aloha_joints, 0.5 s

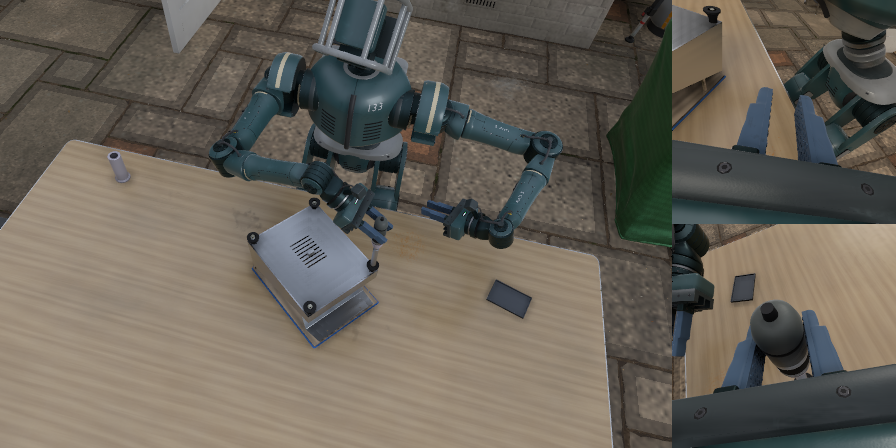R joints 86 12 -67 87 -87 54 -8, 486 159 324, 14 84 -52, 99 -17 0, 32. L joints 61 86 -71 107 -20 89 79, 293 264 215, -37 -89 -27, -92 40 -4, 22. Torso joints 315. Base. Camera 1210 154 1332, -58 -9 -81, -23 97 6
[1.072, 1.505, -1.238, 1.873, -0.353, 1.559, 1.377, 0.20, 1.509, 0.212, -1.161, 1.520, -1.525, 0.943, -0.136, 0.29, 0.315, 0.000, 0.000, 0.000]

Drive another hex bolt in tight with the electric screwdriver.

[1.072, 1.504, -1.238, 1.871, -0.352, 1.560, 1.377, 0.20, 1.500, 0.211, -1.170, 1.518, -1.531, 0.940, -0.140, 0.00, 0.314, 0.000, 0.000, 0.000]
